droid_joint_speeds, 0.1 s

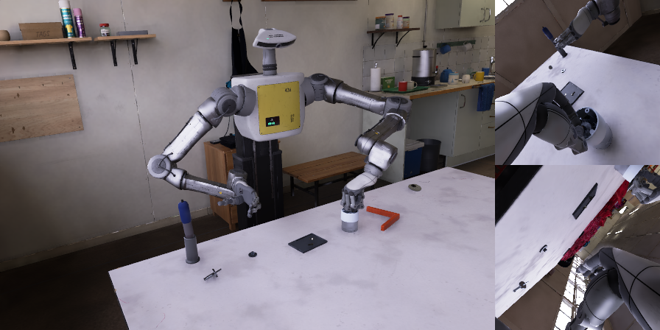R joints -16 51 -41 124 -67 -67 9, 430 -391 888, 57 -82 -1, 82 57 -10, 104, tips 9 -10 133, 25 109 136, 6 112 135, -11 113 132. L joints 68 38 -77 95 99 -48 -40, 596 -1 836, 0 -1 -100, 16 99 -1, 0, tips 19 -43 121, 20 -58 122, 7 -47 73, -11 -44 65. Torso joints 724. Base. Camera 1564 -898 1427, -86 43 -29, 46 88 -7

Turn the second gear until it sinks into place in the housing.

[0.00, 0.00, 0.00, 0.00, 0.00, 0.00, 0.00, 0.00, 0.000, 0.000, 0.000, 0.000, 0.000, 0.000, 0.000, 0.000, 0.000, 0.000, 0.000, 0.000, 0.01, 0.01, 0.01, 0.02, 0.00, -0.01, 0.01, 1.00, 0.000, 0.000, 0.000, 0.000, 0.000, 0.000, 0.000, 0.000, 0.000, 0.000, 0.000, 0.000, 0.000, 0.000, 0.000, 0.00]
